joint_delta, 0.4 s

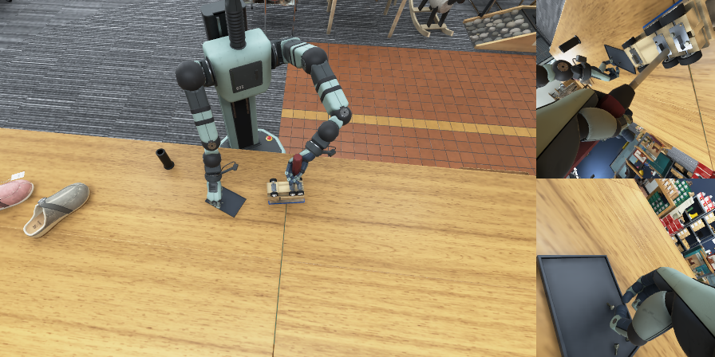R joints 133 4 -3 112 13 16 19, 533 -294 20, 2 -1 -100, 91 -42 2, 0, tips 14 30 90, 15 49 91, 6 36 62, -9 34 56. L joints 121 -5 -3 55 -60 -19 -116, 664 -21 206, 79 -47 -40, 60 70 37, 0, tips 15 -53 99, 18 -65 105, 4 -33 102, -10 -49 102. Torso joints 605. Base. Camera 1013 -270 983, -45 18 -87, 40 92 -1

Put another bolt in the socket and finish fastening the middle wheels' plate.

R481496505489504506508500t500501500i500499500m500500500r500500500 L495500500500501503497500t502476482i500508499m501507496r500499500 B500500500
